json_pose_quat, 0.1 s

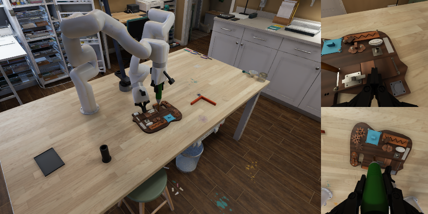R 398 -1 210, 0 0 -100, 14 -99 0, 37. L 343 -79 46, 73 -26 -63, -33 -94 1, 0. Camera 1099 -630 826, -57 53 -63, 66 75 2
{"right": {"position": [0.398, -0.001, 0.210], "rotation": [0.000, 0.998, 0.070, 0.002], "gripper": 0.037}, "left": {"position": [0.343, -0.079, 0.046], "rotation": [0.074, 0.891, -0.151, 0.421], "gripper": 0.000}}

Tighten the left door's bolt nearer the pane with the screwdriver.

{"right": {"position": [0.399, -0.001, 0.218], "rotation": [0.003, 0.997, 0.071, 0.004], "gripper": 0.000}, "left": {"position": [0.342, -0.077, 0.037], "rotation": [0.073, 0.894, -0.153, 0.415]}}
